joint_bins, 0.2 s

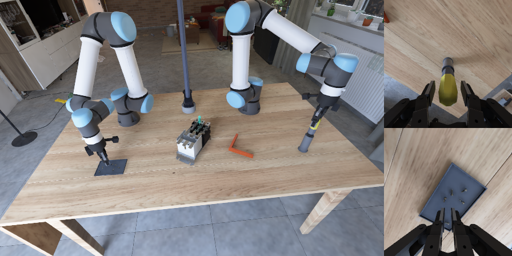R joints -24 2 136 138 90 35, 464 -451 56, 2 0 -100, 85 52 1, 12. L joints -39 -6 118 112 90 0, 471 581 198, -1 0 -100, -63 77 0, 50. Camera 1102 -23 760, -76 2 -65, 8 100 -6

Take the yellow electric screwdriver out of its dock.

127 128 132 131 128 166 36 128 128 128 128 128 130 30
